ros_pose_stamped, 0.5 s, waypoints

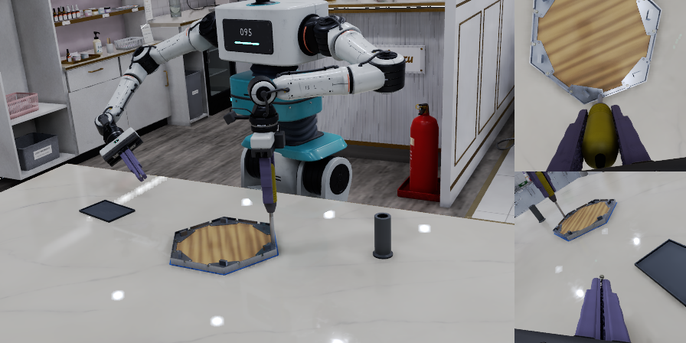R 425 -226 73, 15 87 -47, 76 -41 -51, 2. L 439 338 143, 0 0 -100, -83 -56 0, 34. Base. Camera 1464 1358 721, -66 -68 -34, -70 71 -7
right_pose: {position: {x: 0.4246, y: -0.2260, z: 0.0730}, orientation: {x: -0.792, y: -0.328, z: -0.277, w: 0.434}}
right_gripper: {position: 0.0016}
left_pose: {position: {x: 0.4387, y: 0.3382, z: 0.1427}, orientation: {x: -0.884, y: 0.467, z: 0.001, w: 0.001}}
left_gripper: {position: 0.0338}
base: {forward: 0.0000, left: 0.0000, turn_left: 0.000}

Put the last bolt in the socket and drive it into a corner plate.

right_pose: {position: {x: 0.3883, y: -0.2401, z: 0.0778}, orientation: {x: -0.644, y: -0.475, z: -0.435, w: 0.414}}
right_gripper: {position: 0.0000}
left_pose: {position: {x: 0.4389, y: 0.3382, z: 0.1426}, orientation: {x: -0.884, y: 0.467, z: 0.001, w: 0.002}}
left_gripper: {position: 0.0239}
base: {forward: 0.0001, left: 0.0000, turn_left: 0.000}
